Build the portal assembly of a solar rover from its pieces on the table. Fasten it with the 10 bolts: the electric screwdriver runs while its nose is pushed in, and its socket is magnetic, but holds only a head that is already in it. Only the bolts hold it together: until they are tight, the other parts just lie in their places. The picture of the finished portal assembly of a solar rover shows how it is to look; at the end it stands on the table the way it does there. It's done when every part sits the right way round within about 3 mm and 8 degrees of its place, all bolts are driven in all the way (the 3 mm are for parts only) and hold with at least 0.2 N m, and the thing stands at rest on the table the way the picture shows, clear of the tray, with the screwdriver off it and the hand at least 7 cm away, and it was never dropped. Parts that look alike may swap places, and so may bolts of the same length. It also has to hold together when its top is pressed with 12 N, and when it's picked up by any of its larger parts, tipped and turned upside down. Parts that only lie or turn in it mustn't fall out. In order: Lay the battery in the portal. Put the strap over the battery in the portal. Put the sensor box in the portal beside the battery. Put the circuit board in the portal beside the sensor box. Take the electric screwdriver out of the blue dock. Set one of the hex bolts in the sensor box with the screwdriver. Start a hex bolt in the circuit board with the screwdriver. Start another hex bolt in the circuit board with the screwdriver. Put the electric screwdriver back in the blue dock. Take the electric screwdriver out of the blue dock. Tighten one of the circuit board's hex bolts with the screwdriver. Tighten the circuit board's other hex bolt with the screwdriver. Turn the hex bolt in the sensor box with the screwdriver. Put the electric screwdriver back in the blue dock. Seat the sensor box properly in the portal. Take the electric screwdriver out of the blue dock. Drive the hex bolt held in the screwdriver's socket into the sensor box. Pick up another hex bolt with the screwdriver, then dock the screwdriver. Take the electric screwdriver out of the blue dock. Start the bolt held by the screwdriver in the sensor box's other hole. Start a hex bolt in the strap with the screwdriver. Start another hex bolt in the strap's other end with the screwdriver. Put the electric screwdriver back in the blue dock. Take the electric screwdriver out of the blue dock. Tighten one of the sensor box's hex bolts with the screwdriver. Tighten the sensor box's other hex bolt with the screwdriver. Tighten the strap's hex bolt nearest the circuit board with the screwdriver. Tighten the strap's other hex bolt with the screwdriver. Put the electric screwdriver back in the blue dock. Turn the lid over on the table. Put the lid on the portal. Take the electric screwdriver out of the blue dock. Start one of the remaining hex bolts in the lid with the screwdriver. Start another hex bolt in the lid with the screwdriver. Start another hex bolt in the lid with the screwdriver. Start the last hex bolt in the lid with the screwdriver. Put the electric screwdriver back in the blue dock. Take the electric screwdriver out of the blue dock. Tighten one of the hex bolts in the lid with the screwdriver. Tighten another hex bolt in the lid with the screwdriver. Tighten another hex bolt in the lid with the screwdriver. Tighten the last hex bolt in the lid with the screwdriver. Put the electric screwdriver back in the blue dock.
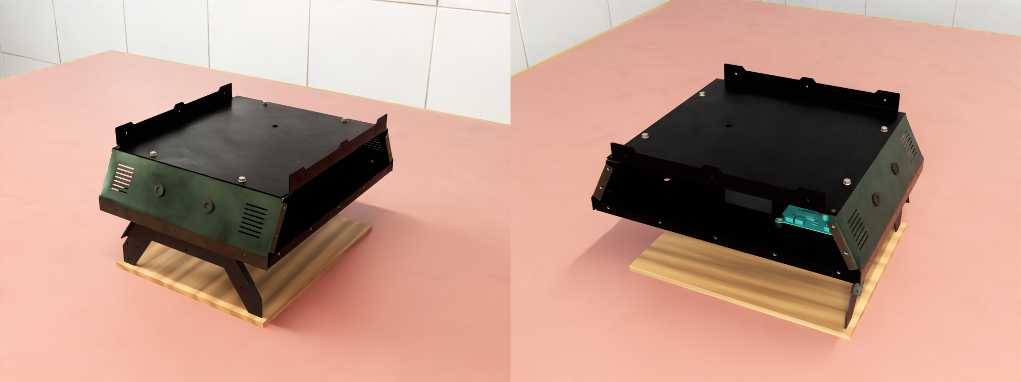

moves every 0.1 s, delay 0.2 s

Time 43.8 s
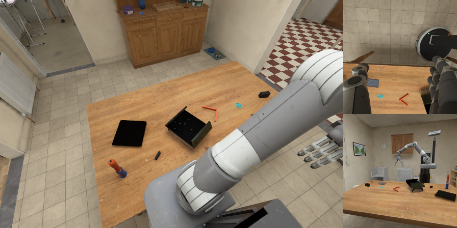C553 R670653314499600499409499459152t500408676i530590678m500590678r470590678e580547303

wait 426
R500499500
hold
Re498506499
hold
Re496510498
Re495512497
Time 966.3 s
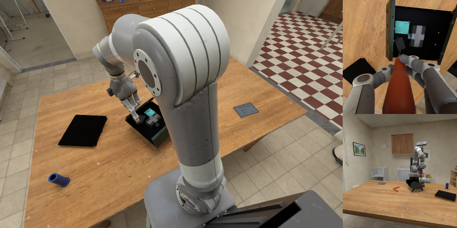C553 R450636365501600500577499436018t500478675i530507678m500519677r470594676e504528292

R501509500
R500505500
R501503500
R501502500
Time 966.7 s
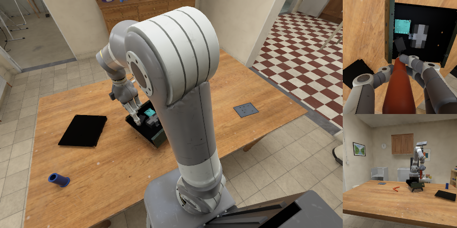C553 R450642365501600500577499436018t500478675i530507678m500519677r470594676e502529293

hold
hold
hold
hold
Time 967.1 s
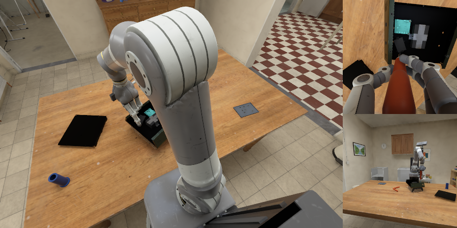C553 R450643365501600500577499436018t500478675i530507678m500519677r470594676e502529294

hold
hold
hold
hold
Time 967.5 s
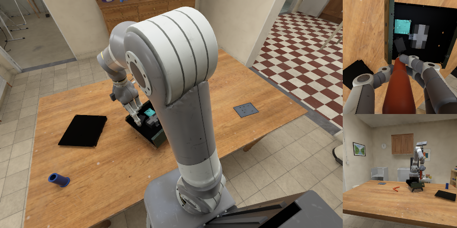C553 R450643365501600500577499436018t500478675i530507678m500519677r470594676e502529294

R501500499
hold
hold
hold
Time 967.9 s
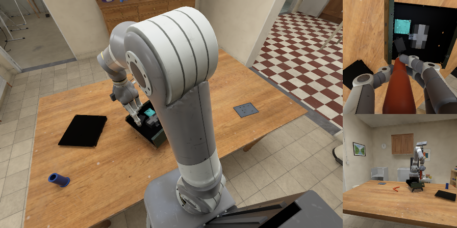C553 R450643365501600500577500436018t500478675i530507678m500519677r470594676e502529294

hold
hold
hold
hold
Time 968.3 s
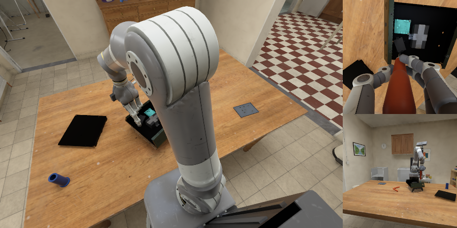C553 R450643365501600500577500436018t500478675i530507678m500519677r470594676e502529294

hold
hold
hold
hold
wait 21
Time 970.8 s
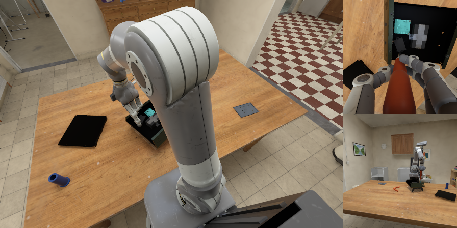C553 R450643365501600500577500436018t500478675i530507678m500519677r470594676e502529293

hold
hold
hold
hold
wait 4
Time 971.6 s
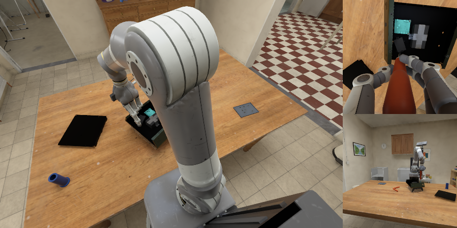C553 R450643365501600500577500436018t500478675i530507678m500519677r470594676e502529293

hold
R500499500500498500500
R501499500500495500500
R501499500500492500500
R501499500500490500500
R501499499500487500500
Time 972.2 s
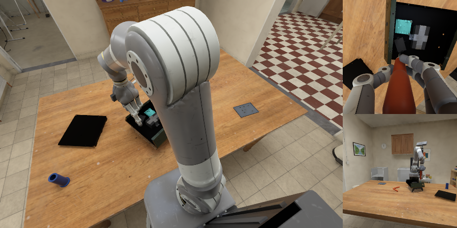C553 R450643365500600500580500440018t500478675i530507678m500519677r470594676e502529293

R501499499500484500500
R501499499500483500500
R502499500500483499500
R502498500500483500500
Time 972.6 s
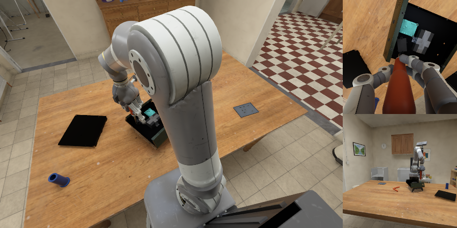C553 R451643365500600500591500459018t500478675i530507678m500519677r470594676e503529294

R502498500500483500500
R502499500500483500500
R501499500500483500500
R501499501500483500500
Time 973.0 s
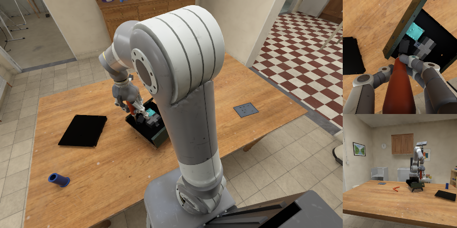C553 R452643365500600500599500484018t500478675i530507678m500519677r470594676e503529294

R501499501500483500500
R501499500500483500500
R502499500500483500500
R502499501500483500500
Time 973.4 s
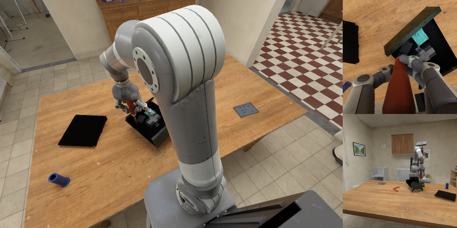C553 R452643365500600500599500511018t500478675i530507678m500519677r470594676e504529294

R502500501500483500500
R501500500500485500500
R501500500501487500500
R501499500501490500500
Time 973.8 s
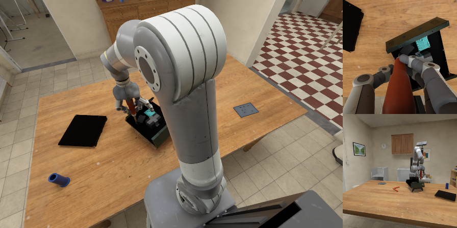C553 R453643366500600500593500537018t500478675i530507678m500519677r470594676e504529295

R501499500500493500500
hold
hold
R500499500500500500500
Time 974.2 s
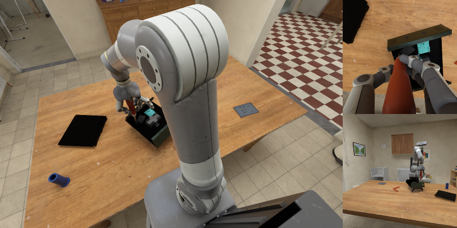C553 R453643366500600501587499550018t500478675i530507678m500519677r470594676e505529295

hold
hold
hold
hold
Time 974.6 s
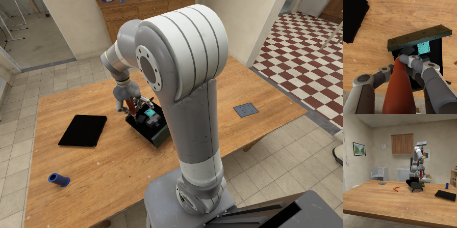C553 R453643366500600500587499550018t500478675i530507678m500519677r470594676e505529295

hold
hold
hold
hold
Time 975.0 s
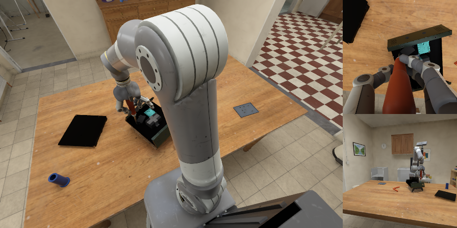C553 R453643366500600500587499550018t500478675i530507678m500519677r470594676e505529295

hold
hold
hold
hold
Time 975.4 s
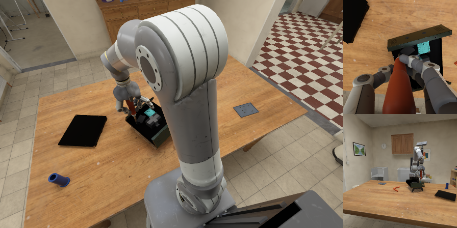C553 R453643366500600500587499550018t500478675i530507678m500519677r470594676e505529295

hold
hold
hold
hold
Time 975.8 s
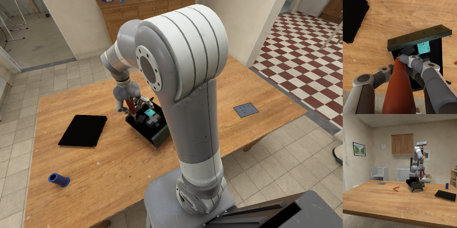C553 R453643366500600500587499550018t500478675i530507678m500519677r470594676e505529295

hold
hold
hold
hold
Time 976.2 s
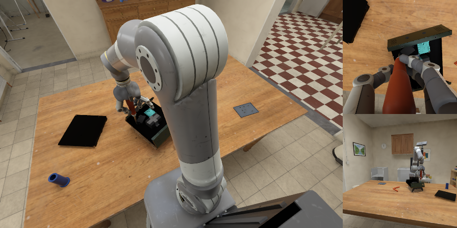C553 R453643366500600500587499550018t500478675i530507678m500519677r470594676e505529295

hold
hold
hold
hold
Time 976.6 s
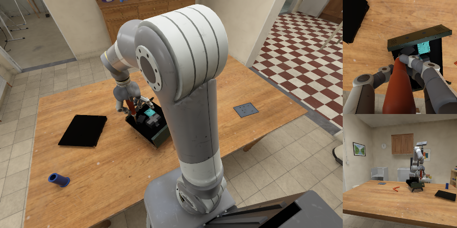C553 R453643366500600500587499550018t500478675i530507678m500519677r470594676e505529295

hold
hold
hold
hold
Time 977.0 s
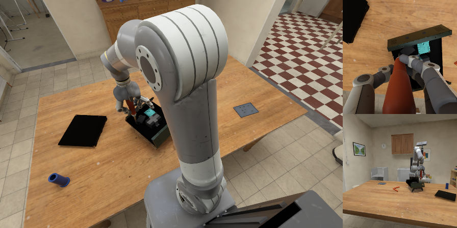C553 R453643366500600500587499550018t500478675i530507678m500519677r470594676e505529295

hold
hold
hold
hold
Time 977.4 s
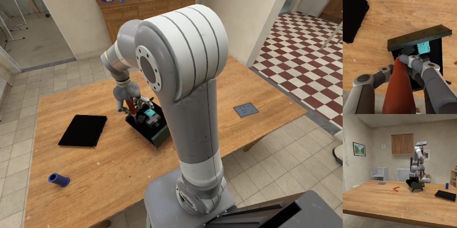C553 R453643366500600500587499550018t500478675i530507678m500519677r470594676e505529295

hold
hold
hold
hold
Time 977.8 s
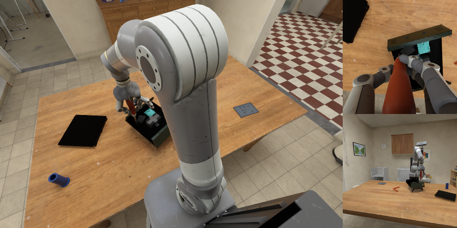C553 R453643366500600500587499550018t500478675i530507678m500519677r470594676e505529295

hold
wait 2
R500500500
hold
R500500499
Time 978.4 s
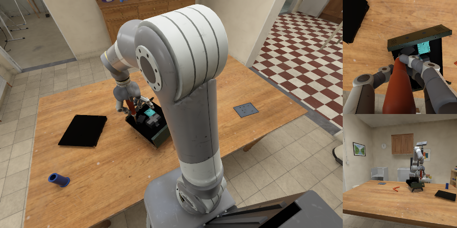C553 R453643366500600500587499550018t500478675i530507678m500519677r470594676e505529295

hold
hold
hold
hold
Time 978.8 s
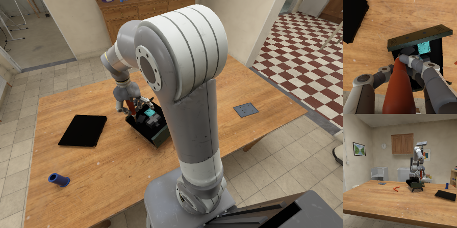C553 R453643366501600500587499550018t500478675i530507678m500519677r470594676e505529295

hold
hold
hold
hold
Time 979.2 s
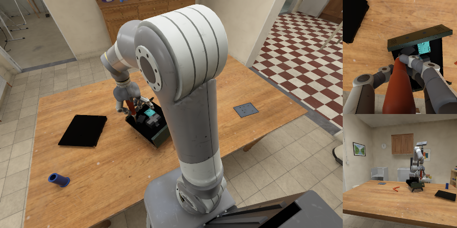C553 R453643366501600501587499550018t500478675i530507678m500519677r470594676e505529295

hold
hold
R500499500
hold
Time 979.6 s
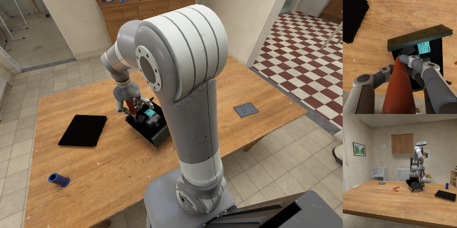C553 R453643366501600501587499550018t500478675i530507678m500519677r470594676e505529295

hold
hold
hold
hold
hold
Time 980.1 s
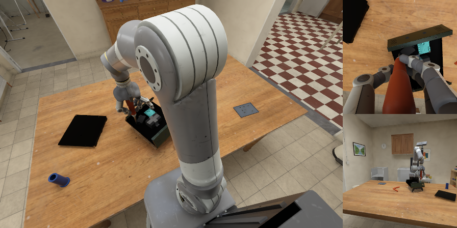C553 R453643366501600501587499550018t500478675i530507678m500519677r470594676e505529295

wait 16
R500500500
hold
hold
hold
R501500500
hold
hold
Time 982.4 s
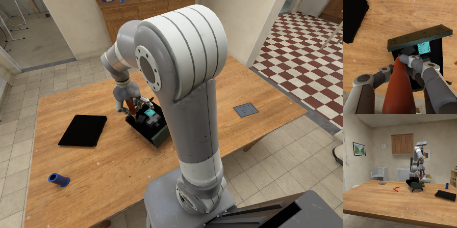C553 R453643366501600501587499550018t500478675i530507678m500519677r470594676e505529295

hold
hold
hold
hold
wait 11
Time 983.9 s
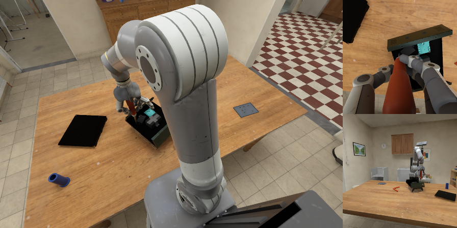C553 R453643366500600501587499550018t500478675i530507678m500519677r470594676e505529295

hold
hold
hold
hold
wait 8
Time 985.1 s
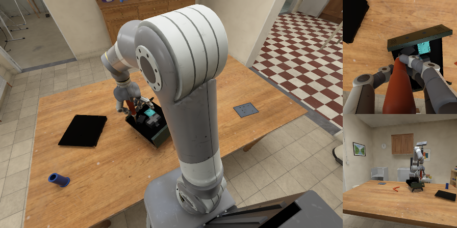C553 R453643366500600500587499550018t500478675i530507678m500519677r470594676e505529295

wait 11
R500499500
hold
hold
hold
hold
hold
hold
R500499500500498500500
R500499500500494500500
R501499500500490500500
R501499501500485500500
R501499501500480500500
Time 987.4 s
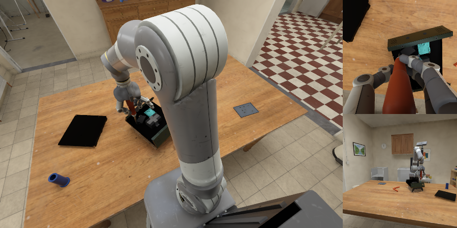C553 R453643366500600501584499553018t500478675i530507678m500519677r470594676e505529295

R501499502500476500500
R501499502500473500500
R502499502500471500500
R502499503500471500500
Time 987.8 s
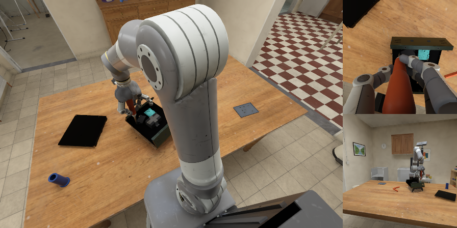C553 R454643367500600501565499576018t500478675i530507678m500519677r470594676e505529296

R501499503500471501500
R501499503500472500500
R501499503500472500500
R500499503500471500500
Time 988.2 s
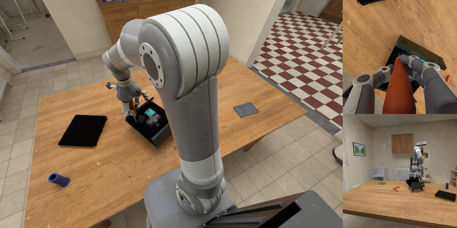C553 R454643368500600501525500597018t500478675i530507678m500519677r470594676e506529297

R500499502500471500500
R500499502500472500500
R499499502500472500500
R499499502501471500500
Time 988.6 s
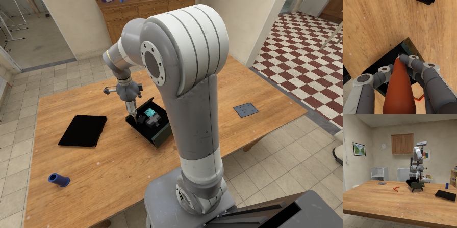C553 R454643369500600500480500598018t500478675i530507678m500519677r470594676e506529298

R498499502501471500500
R498500502500471500500
R498500503500472500500
R498500502500472500500
